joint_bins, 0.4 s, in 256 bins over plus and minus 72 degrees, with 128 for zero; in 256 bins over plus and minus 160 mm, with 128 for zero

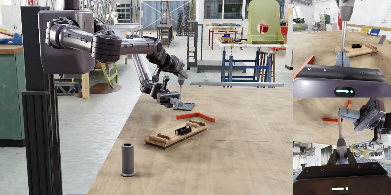R joints 82 45 -89 114 -29 -19 93, 550 34 984, 54 65 -54, -77 64 0, 29. L joints 67 46 -122 94 39 10 -110, 539 36 849, 55 -83 -9, -84 -55 0, 2. Torso joints 683. Base. Camera 560 -1653 1265, -10 97 -22, 99 10 0

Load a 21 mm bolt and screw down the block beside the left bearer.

130 129 126 119 130 155 112 0 133 123 125 113 125 155 137 0 131 128 128 128
